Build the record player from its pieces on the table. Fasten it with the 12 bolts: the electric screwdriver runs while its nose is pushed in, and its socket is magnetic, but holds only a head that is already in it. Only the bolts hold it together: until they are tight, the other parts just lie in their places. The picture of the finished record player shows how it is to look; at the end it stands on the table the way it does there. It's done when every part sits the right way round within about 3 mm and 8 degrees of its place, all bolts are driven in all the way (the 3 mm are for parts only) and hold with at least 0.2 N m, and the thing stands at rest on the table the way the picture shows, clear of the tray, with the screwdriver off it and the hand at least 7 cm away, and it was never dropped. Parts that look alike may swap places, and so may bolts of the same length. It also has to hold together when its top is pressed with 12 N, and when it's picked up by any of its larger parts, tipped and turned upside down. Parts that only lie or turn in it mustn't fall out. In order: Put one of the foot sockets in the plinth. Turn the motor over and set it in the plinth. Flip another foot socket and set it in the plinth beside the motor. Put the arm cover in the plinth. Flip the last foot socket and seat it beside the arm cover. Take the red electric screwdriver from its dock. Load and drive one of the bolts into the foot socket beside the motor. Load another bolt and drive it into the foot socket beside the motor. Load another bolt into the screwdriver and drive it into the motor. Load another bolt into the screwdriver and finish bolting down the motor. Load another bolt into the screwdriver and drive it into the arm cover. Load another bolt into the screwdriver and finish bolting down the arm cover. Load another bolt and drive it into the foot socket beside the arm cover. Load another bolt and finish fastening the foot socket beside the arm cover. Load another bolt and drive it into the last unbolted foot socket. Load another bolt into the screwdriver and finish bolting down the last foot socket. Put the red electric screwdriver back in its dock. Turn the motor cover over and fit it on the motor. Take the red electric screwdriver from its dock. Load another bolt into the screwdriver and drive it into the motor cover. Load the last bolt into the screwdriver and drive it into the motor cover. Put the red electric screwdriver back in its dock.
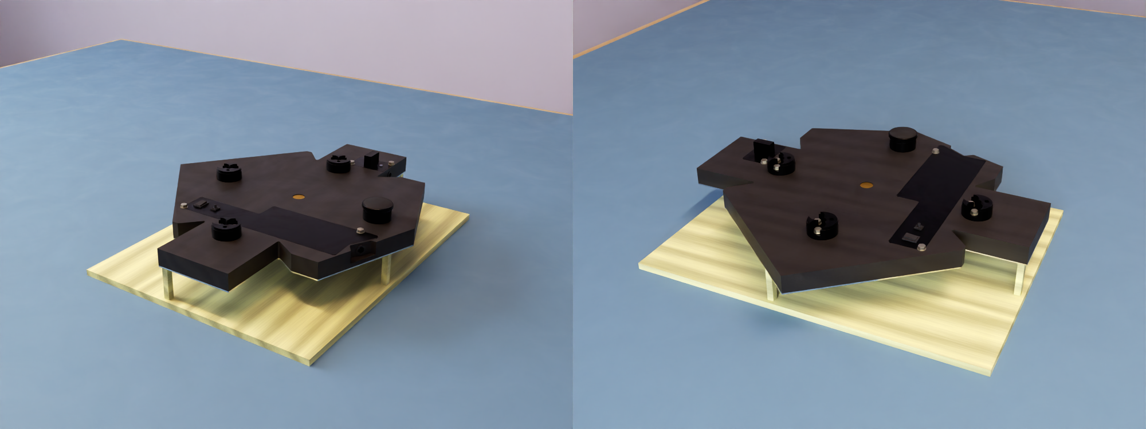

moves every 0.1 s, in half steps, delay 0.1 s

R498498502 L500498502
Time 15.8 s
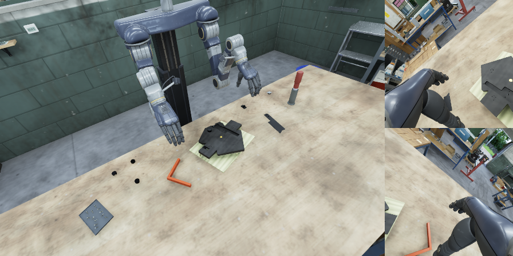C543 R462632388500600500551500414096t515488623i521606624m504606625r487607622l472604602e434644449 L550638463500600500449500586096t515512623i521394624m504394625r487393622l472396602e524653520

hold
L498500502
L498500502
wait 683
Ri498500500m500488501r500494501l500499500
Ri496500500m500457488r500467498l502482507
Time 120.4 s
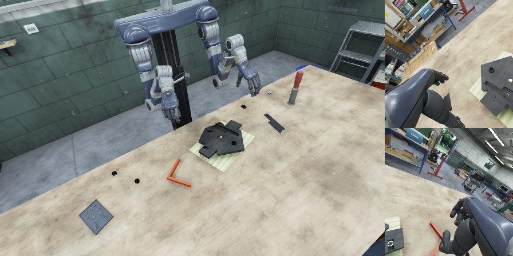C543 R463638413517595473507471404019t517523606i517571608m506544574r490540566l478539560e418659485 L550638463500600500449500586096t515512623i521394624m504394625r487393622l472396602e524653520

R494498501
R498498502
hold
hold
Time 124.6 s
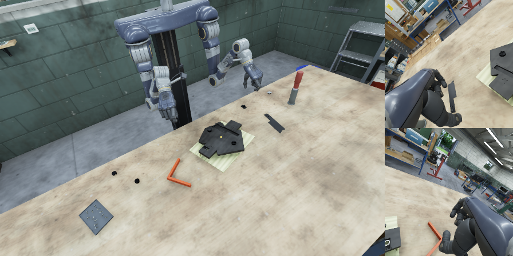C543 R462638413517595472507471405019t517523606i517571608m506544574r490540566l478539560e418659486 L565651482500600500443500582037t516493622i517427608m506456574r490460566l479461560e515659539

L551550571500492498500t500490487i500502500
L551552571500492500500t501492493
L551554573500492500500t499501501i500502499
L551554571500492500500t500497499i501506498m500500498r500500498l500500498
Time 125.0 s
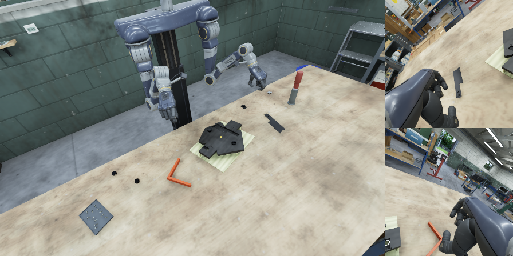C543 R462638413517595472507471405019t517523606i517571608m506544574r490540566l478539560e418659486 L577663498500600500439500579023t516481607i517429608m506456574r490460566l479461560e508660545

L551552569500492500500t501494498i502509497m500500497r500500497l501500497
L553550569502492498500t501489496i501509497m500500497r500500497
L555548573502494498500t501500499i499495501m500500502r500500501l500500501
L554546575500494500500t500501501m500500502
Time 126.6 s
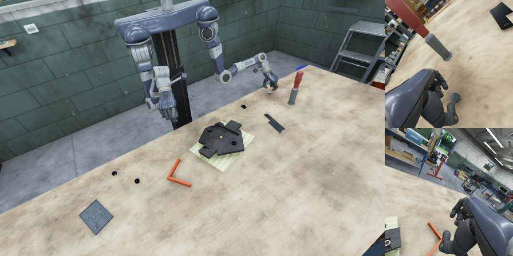C543 R462638413516595472507471405019t517523606i517571608m506544574r490540566l478539560e418659486 L615699549499600500426499567019t516477607i517429608m506457575r490460566l478461559e529657540

hold
hold
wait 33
L500502500
L500508500
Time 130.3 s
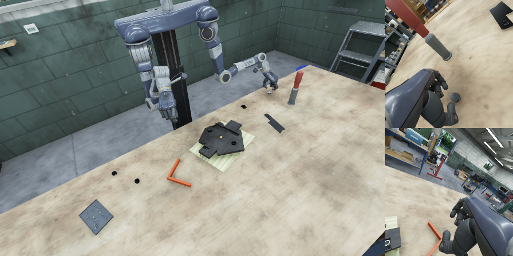C543 R462638413516595472507471405019t517523606i517571608m506544574r490540566l478539560e418659486 L615699549499600500426499567019t516477607i517429608m506457575r490460566l478461559e529657540

L500518500500498498500
L502528500498498498500
L502530500
L502524500
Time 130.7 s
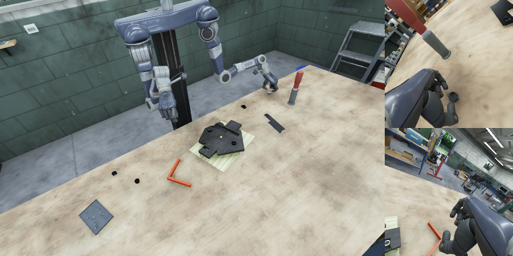C543 R462638413516595472507471405019t517523606i517571608m506544574r490540566l478539560e418659486 L616704549500600500425500566019t516477607i517429608m506457575r490460566l478461559e528657540

L502518500
L500510500
L498504502
hold
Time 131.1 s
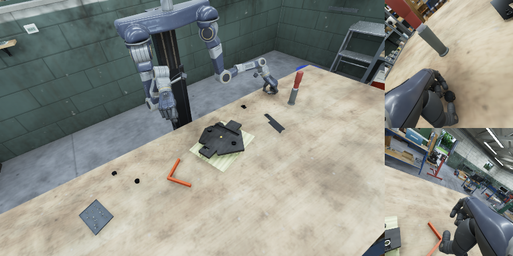C543 R462638413516595472507471405019t517523606i517571608m506544574r490540566l478539560e418659486 L616708549500600499425500566019t516477607i517429608m506457575r490460566l478461559e529657540

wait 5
L498498500
hold
hold
hold
hold
L498498500
L498496500
L498496498
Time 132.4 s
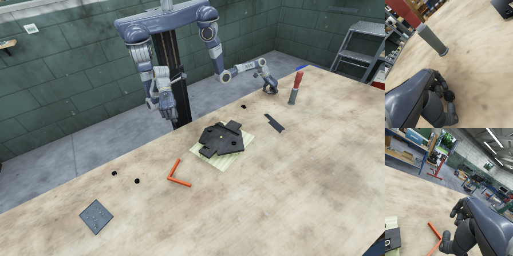C543 R462638413516595472507471405019t517523606i517571608m506544574r490540566l478539560e418659486 L616708549500600500425500566019t516477607i517429608m506457575r490460566l478461559e529657540

hold
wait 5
Lt501496500i500504500
Lt501495500i500505500
Li500505500
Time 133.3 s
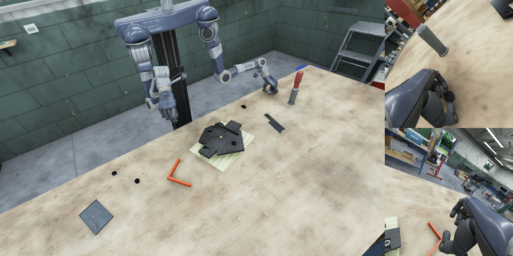C543 R462638413516595472507471405019t517523606i517571608m506544574r490540566l478539560e418659486 L616708548500600500425500566016t517475607i517431608m506457575r490460566l478461559e528657540

Li501505500
Li501505500
Lt500501500i501505500
Lt500501499i500502499m500500499
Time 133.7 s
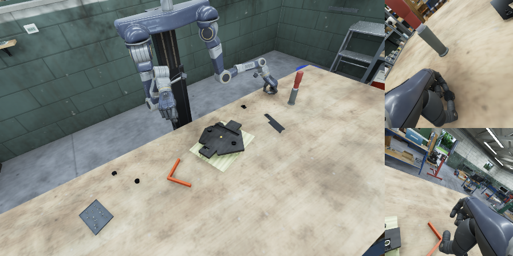C543 R462638413516595472507471405019t517523606i517571608m506544574r490540566l478539560e418659486 L616708548500600500425500566011t517472607i518436608m506457575r490460566l478461559e528657540

Lt500498498i500503498m500500497r500500497l501500498
Li500502498
Lt501495498i501504498m500500497l501500497
Lm500500497r500500497l501500497
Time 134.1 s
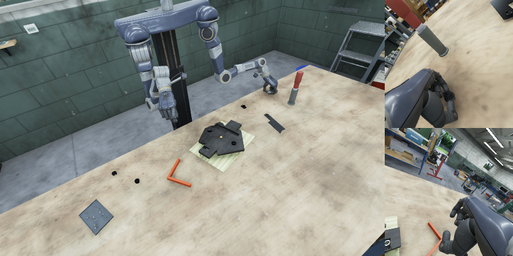C543 R462638413516595472507471405019t517523606i517571608m506544574r490540566l478539560e418659486 L616708548500600500425500566010t517472606i518437608m506457572r490460563l479461558e528657540

Lm500500497
Lm500500497r500500497l500500498
Lt499498499m500500497r500500497l500499498
Lm500500497
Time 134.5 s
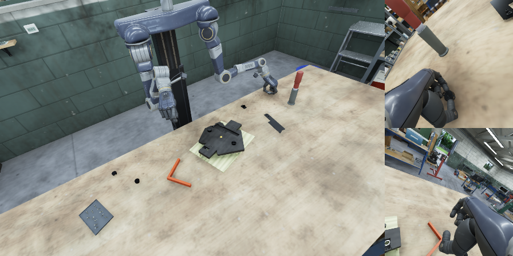C543 R462638413516595472507471405019t517523606i517571608m506544574r490540566l478539560e418659486 L616708548500600500425500566009t518471606i518437608m506457568r490460560l479461555e528657540

Lt499498499m500500497r500499498l500499498
Lm500499498l500499499
Ll500499499
Lr499499499
hold
